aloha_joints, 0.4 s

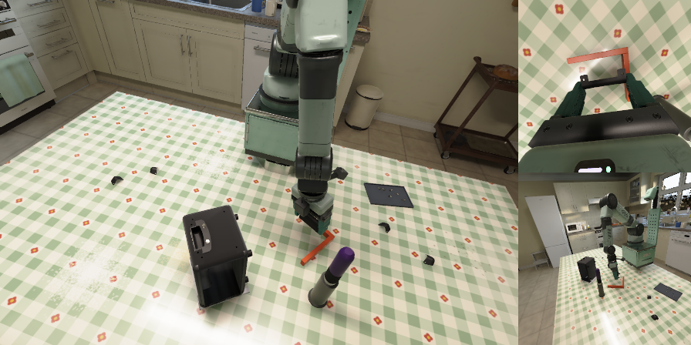R joints -10 46 13 127 15 11 38, 316 144 81, -11 18 -98, 54 83 9, 74. Camera 764 77 651, -70 -14 -70, -28 95 9
[-0.172, 0.795, 0.230, 2.220, 0.256, 0.194, 0.655, 0.78]

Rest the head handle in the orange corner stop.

[-0.284, 0.914, 0.173, 2.128, 0.272, 0.254, 0.711, 0.75]
